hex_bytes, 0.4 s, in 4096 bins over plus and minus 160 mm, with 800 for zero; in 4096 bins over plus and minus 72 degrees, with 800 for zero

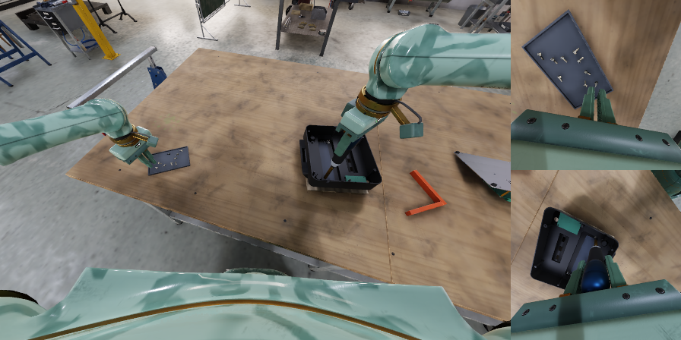R 234 343 285, 1 100 -1, -81 0 -58, 35. L -371 496 342, 0 100 0, -44 0 -90, 7. Base. Head 3 58. Camera 532, 0 85 53, 100 0 0

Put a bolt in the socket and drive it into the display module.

7F87FE833800800800C52800800800800800800EBE800800800800800
